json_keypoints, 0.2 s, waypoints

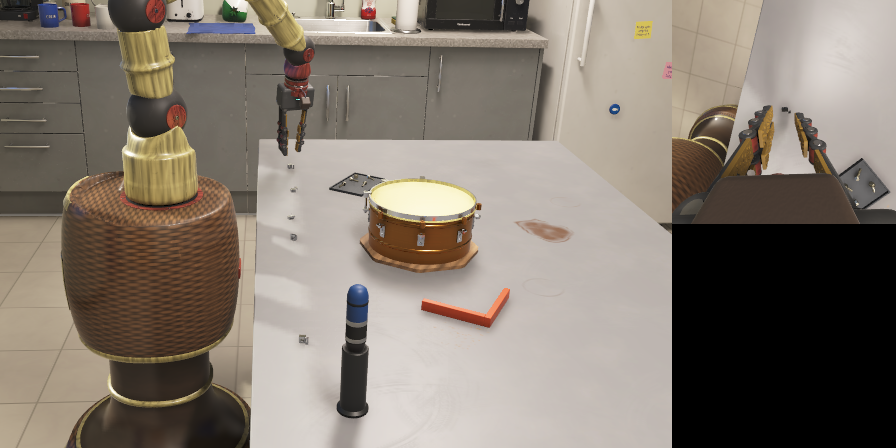R 331 418 73, -6 19 -98, 95 32 0, 32. Base. Camera 264 -1623 694, 9 92 -39, 100 -8 3
{"arm": {"points": [339.0, 394.9, 190.3, 307.0, 409.3, 72.7, 356.0, 425.8, 72.7]}, "base": [0.0, 0.0, 0.000]}

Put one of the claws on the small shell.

{"arm": {"points": [338.9, 395.3, 171.4, 307.0, 409.9, 53.8, 356.0, 426.4, 53.9]}}
